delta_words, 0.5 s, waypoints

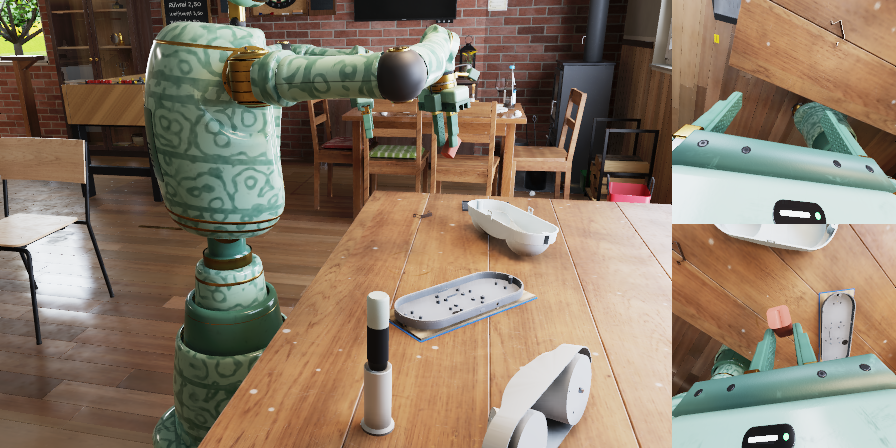R 248 246 1295, 14 99 4, 62 -6 -78, 25. L 98 297 1774, 14 99 4, -8 5 -100, 110. Base. Camera 542, -1 32 95, 100 2 0

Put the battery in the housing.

R left 13 down 130 near 123 tipnear 17 cw 4 tipleft 26 close 10 L right 0
